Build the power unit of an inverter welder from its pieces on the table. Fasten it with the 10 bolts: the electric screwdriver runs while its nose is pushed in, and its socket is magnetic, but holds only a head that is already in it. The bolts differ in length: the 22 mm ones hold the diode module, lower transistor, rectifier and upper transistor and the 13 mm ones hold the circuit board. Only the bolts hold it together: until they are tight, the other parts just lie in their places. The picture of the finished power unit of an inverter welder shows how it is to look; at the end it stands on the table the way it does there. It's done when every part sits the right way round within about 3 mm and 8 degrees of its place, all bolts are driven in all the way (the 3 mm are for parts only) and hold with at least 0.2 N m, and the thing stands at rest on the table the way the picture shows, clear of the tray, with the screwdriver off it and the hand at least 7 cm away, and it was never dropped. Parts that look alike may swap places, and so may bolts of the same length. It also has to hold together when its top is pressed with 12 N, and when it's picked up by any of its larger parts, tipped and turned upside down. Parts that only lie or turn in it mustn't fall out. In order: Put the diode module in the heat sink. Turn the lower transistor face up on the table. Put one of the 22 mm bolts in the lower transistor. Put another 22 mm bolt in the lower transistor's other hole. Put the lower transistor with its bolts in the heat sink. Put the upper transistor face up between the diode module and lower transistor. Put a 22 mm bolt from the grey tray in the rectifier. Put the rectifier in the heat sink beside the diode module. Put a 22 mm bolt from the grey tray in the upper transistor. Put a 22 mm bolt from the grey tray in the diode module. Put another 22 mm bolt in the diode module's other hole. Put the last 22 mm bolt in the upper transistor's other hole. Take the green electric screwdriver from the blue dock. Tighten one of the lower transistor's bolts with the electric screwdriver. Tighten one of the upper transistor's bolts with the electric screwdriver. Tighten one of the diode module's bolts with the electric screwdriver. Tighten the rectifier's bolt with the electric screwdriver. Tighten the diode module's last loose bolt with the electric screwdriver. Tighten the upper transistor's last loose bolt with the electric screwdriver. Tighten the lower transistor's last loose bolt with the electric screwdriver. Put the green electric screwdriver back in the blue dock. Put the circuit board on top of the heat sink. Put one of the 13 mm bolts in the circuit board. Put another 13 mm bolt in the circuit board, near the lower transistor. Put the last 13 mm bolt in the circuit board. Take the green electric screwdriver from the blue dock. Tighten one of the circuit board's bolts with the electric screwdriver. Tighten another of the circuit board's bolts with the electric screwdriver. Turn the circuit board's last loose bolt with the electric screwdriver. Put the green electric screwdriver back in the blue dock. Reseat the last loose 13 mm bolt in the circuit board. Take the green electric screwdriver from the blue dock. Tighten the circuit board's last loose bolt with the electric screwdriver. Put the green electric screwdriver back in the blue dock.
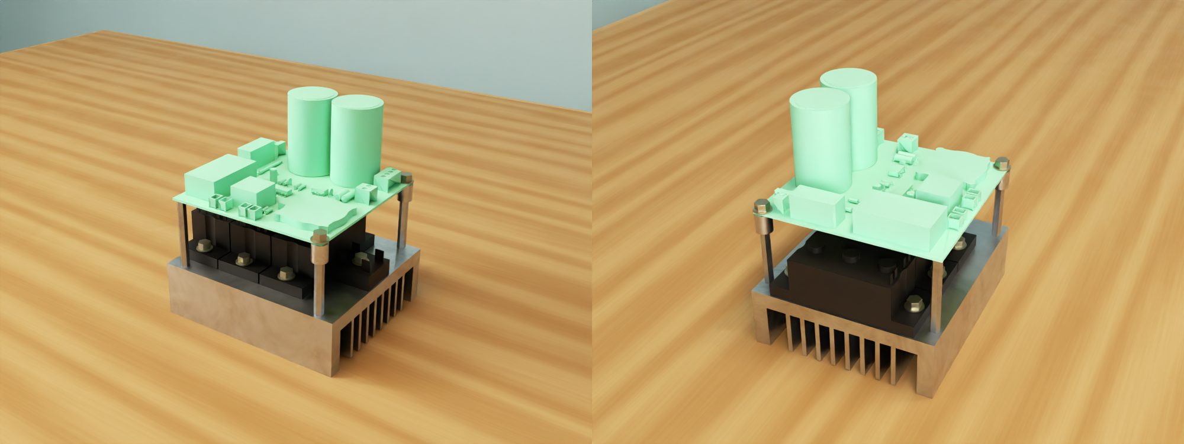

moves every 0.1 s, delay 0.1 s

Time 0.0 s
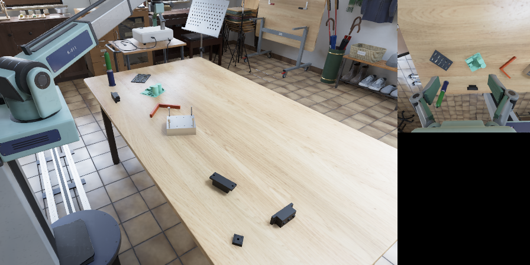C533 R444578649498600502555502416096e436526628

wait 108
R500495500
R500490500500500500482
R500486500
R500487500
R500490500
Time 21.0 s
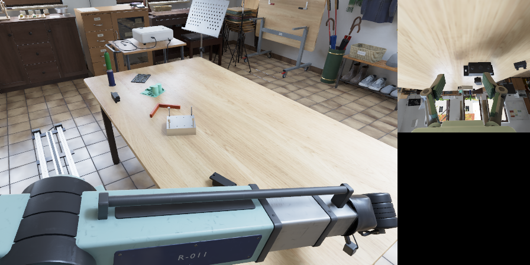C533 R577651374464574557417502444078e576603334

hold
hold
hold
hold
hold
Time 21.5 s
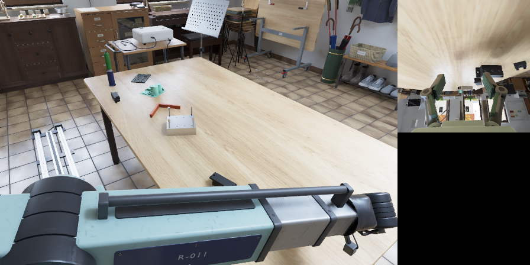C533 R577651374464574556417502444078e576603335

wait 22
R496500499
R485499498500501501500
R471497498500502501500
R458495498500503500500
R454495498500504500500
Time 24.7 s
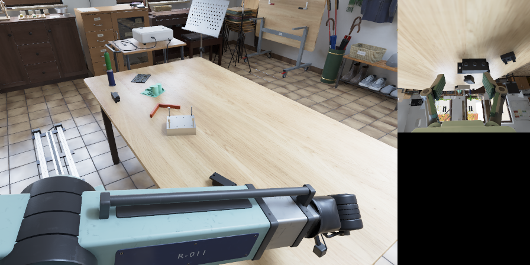C533 R559650373466574558414501448078e557602332

hold
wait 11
R494499498500502500500
R485498496500504500500
R478498494500505500500
R478500495501504499500
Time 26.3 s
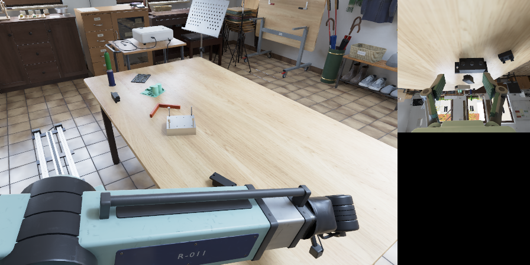C533 R556650372467574559413501450078e555602331

R484502496501503500500
R491502498
R497501499500501500500
hold
hold
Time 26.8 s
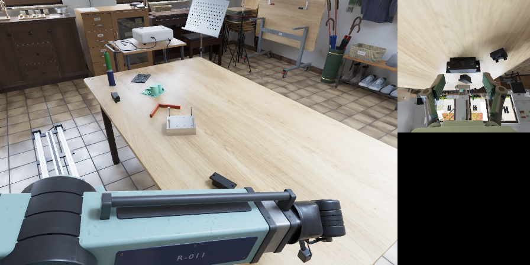C533 R551650371470574561412502453078e547602329

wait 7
R500500500501500501500
R500502501504500503500
R500504503507500504500
R499507504510499506500
R499509504512499507500
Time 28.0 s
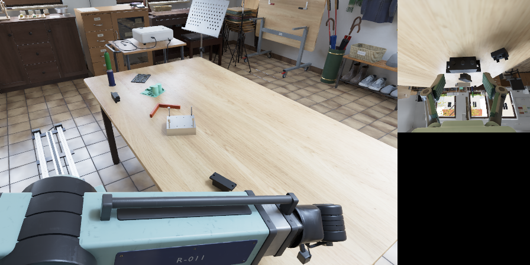C533 R551651372468570564412502453078e548603328

R498511504513500507500
R498513504513500507500
R498514505513500507500
R498513504511500507500
R498511503509500506500
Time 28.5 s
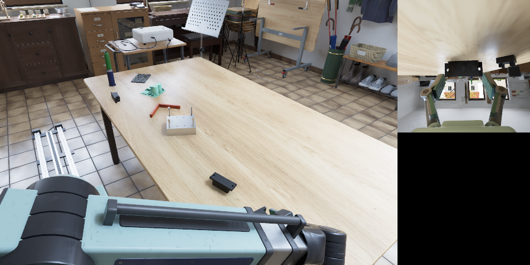C533 R550655374461553575412501453078e551615325

R498508502507500504500
hold
hold
hold
hold
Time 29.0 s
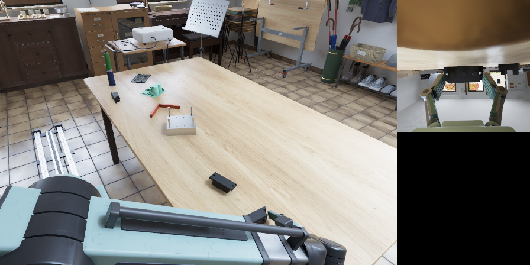C533 R549658374459545579412501453078e553622323

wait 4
R500501501
R500503502
R500506503
R499507503
R499506502
hold
R500502501500500500460
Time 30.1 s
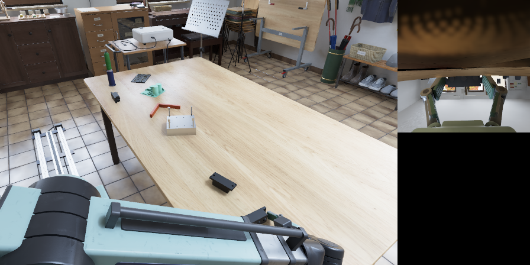C533 R549660375459545579412501453078e553624324

R500501501500500500460
R500500500500500500460
R500500500500500500490
R500500500500500500490
R500500500500500500490
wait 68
R500499500
R500490500
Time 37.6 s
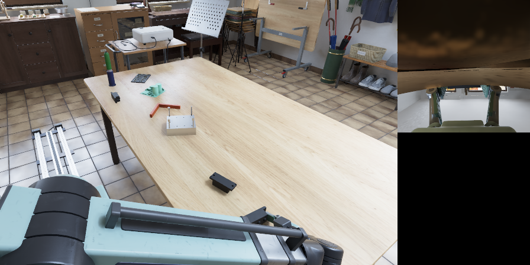C533 R549660375459545579412501453065e553624324

R499479502
R494467510498498499500
R488459520497497498500
R484454528495495497500
R482451532495495496500
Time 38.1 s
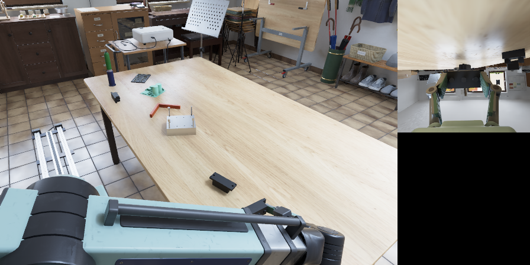C533 R548651378458547577412501452065e551615327

R481453534494494495500
R479456537493493495500
R478464541491491493500
R477471545489490492500
R476478547488489490500
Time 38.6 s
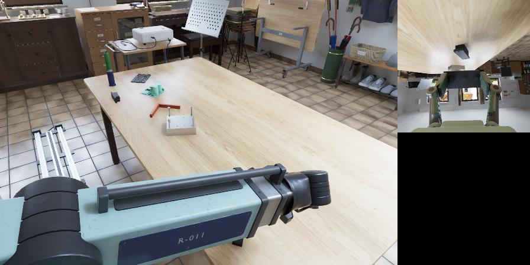C533 R540633393455559567418501443065e545595344

R474482549488488489500
R473486549488487488500
R473489550488487488500
R474492549488487487500
R474495549489487487500
